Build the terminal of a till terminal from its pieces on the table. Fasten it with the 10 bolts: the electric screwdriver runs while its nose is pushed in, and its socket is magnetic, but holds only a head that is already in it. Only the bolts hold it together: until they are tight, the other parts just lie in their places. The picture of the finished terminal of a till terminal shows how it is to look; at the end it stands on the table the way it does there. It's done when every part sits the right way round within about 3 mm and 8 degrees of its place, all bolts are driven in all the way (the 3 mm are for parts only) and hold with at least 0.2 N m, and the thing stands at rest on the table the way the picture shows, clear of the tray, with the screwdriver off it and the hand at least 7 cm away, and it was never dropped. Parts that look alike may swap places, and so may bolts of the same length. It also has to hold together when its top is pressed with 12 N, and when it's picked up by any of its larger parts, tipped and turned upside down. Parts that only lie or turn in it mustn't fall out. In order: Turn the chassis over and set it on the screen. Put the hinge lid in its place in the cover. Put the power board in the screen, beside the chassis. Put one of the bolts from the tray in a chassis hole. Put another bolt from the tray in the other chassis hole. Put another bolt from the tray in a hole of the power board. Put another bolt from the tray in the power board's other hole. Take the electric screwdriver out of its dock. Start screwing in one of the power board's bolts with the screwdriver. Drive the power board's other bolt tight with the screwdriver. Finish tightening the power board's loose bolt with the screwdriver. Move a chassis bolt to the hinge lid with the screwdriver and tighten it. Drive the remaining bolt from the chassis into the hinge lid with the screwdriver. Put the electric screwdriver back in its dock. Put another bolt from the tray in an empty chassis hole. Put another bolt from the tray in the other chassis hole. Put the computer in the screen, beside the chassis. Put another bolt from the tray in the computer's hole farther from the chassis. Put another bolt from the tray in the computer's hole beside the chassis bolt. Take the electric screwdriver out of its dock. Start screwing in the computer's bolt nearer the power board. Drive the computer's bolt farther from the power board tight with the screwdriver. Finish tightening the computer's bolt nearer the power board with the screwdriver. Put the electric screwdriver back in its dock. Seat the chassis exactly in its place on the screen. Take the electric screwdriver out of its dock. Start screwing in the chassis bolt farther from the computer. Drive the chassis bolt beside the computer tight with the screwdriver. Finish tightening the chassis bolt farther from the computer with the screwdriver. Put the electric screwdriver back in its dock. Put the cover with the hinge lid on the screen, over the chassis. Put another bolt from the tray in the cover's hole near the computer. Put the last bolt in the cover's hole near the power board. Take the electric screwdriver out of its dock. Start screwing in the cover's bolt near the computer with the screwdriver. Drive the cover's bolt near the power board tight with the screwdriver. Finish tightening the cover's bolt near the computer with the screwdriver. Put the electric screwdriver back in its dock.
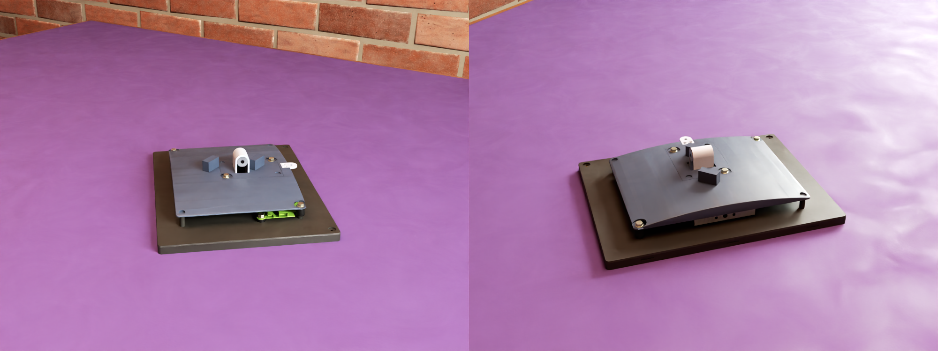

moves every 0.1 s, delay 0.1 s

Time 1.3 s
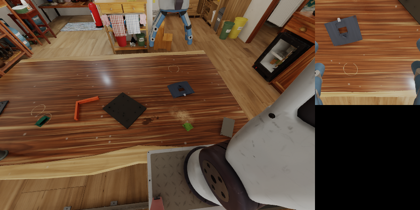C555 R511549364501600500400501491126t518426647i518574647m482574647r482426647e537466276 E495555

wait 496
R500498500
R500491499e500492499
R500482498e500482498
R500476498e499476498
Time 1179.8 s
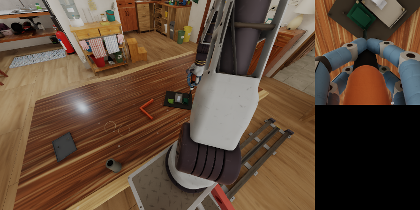C550 R559617398499600501450499587000t520493645i518505645m482504645r482491646e543486334 E466550

hold
hold
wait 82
R501496500
R502491500
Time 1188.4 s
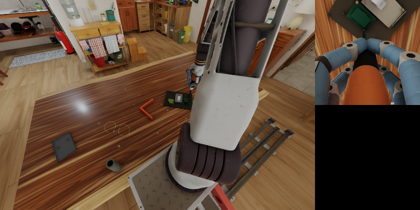C550 R559616398499600501450499587000t520493645i518505645m482504645r482491646e543485334 E466550

R503490500500499501500
R502493500
R503496498501496502500
R504496496503492503500
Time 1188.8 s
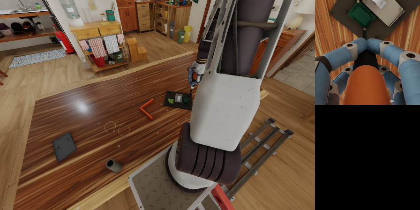C550 R560613398497600501448497585000t520493645i518505645m482504645r482491646e544484332 E466550

R507497494505487504500
R508497492508482506500
R509498489510478505500
R508499487512477504500
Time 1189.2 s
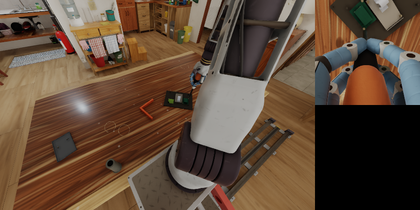C550 R563612395489599510429485569000t520493645i518505645m482504645r482491646e547482327 E466550

R506500486513477501500
R504499486514477499500
R501499486513479496500
R499499488511481494500
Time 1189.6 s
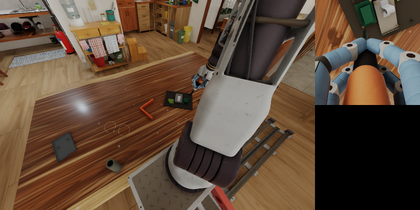C550 R564613389484596524412475540000t520493645i518505645m482504645r482491646e549479321 E466550

R498499491509485494500
R499499494506489495500
R500499496503494497500
R500500499501497498500
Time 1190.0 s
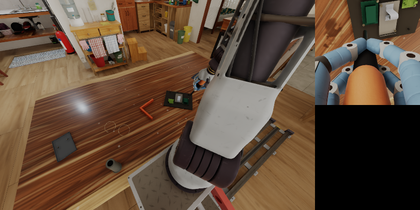C550 R564612387486594531405479522000t520493645i518505645m482504645r482491646e548477317 E466550

R500503500
R500508501
R501507500
hold
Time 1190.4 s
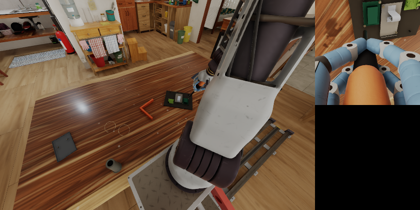C550 R564615387487594531404479521000t520493645i518505645m482504645r482491646e549478319 E466550

hold
hold
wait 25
R500500501500500501500
R501499502498499502500
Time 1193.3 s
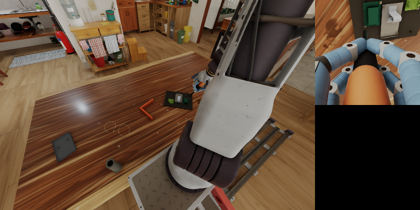C550 R564615387486594531405479521000t520493645i518505645m482504645r482491646e550478320 E466550

R502499504496498503500
R503499506494498503500
R503499507494498503500
R503499505495499503500
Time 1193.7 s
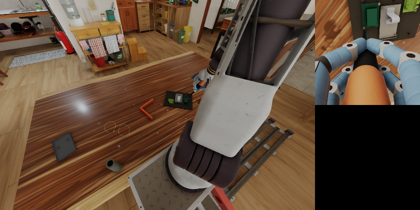C550 R565615389482595525405477520000t520493645i518505645m482504645r482491646e551480322 E466550

R503499503497499502500
R501499502498500501500
hold
R500499500500500500500
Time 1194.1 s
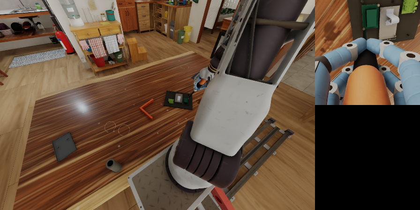C550 R565615390479596520405475521000t520493645i518505645m482504645r482491646e552481324 E466550

hold
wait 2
R500500500
R500503500
R500506500
